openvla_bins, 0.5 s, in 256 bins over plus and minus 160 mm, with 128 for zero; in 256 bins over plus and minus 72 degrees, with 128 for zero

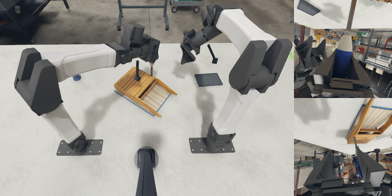R 188 -203 677, -63 26 73, -27 81 -52, 70. L 34 -206 658, 61 -35 71, -75 -55 37, 37. Camera 1392, 0 -55 -84

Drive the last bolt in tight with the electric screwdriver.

128 128 128 128 128 128 238 127 127 125 129 128 128 89
